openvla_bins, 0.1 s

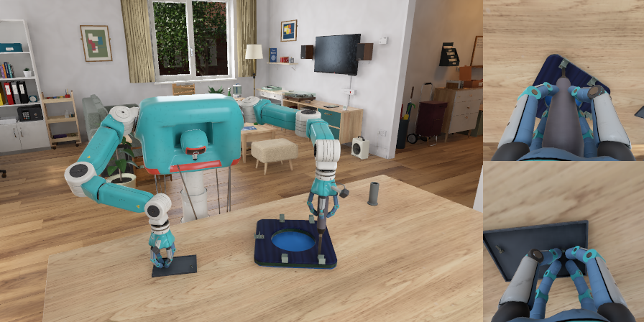R -266 349 1135, 1 95 32, -74 -20 65, 13, tips 0 -13 124, 13 0 123, 0 14 123, -14 0 123. L 262 170 1072, 1 94 33, -30 32 -90, 22, tips 0 17 122, 18 0 122, 0 -18 122, -17 0 122. Base. Camera 703, -2 -95 -32

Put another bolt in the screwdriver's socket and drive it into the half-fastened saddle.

128 128 128 128 128 128 25 128 130 127 127 128 128 128 126 128 129 128 128 128 128 128 128 128 128 14 128 128 128 128 128 128 128 128 128 128 128 128 128 128 128
